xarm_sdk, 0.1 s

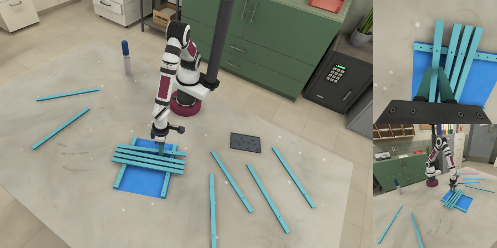R 330 87 29, -1 2 -100, 89 45 0, 17. Camera 809 435 902, -59 -30 -75, -54 84 9
arm.set_servo_cartesian([329.8, 86.5, 29.3, 179.9, -1.5, 116.5])
arm.set_gripper_position(176)

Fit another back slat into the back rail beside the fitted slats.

arm.set_servo_cartesian([330.9, 88.4, 28.1, 179.8, -1.7, 116.9])
arm.set_gripper_position(0)
